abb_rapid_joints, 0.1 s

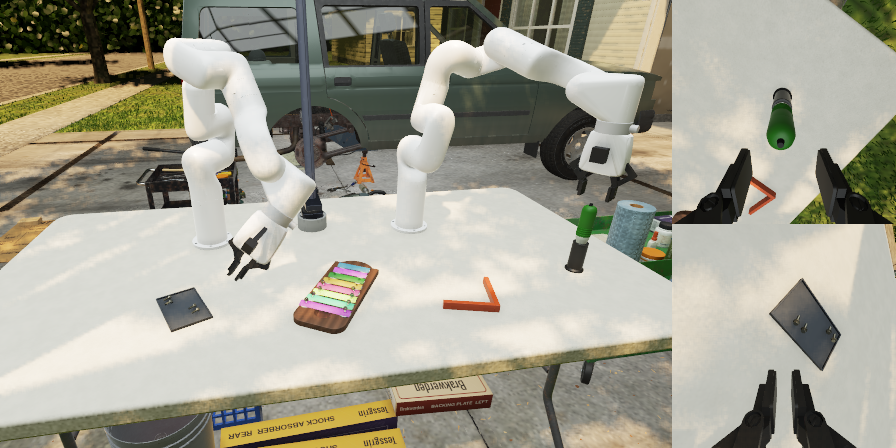R joints 58 6 -21 141 -43 58 85, 402 -228 845, 18 -63 -76, -36 -76 54, 14. L joints -98 15 59 105 -14 68 84, 424 694 999, 0 0 -100, 87 50 0, 60. Camera 1308 -144 1360, -90 16 -41, 17 99 0
T_ROB_R: MoveAbsJ [58.1,5.8,-21.4,141.2,-42.8,58.4,85.3], vmax, fine, tool0;
T_ROB_R: g_MoveTo 13.9;
T_ROB_L: MoveAbsJ [-98.2,14.7,58.6,104.8,-13.5,67.8,84.5], vmax, fine, tool0;
T_ROB_L: g_MoveTo 59.8;

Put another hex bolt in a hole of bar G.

T_ROB_R: MoveAbsJ [58.1,5.2,-22.3,143.9,-47.9,59.2,96.9], vmax, fine, tool0;
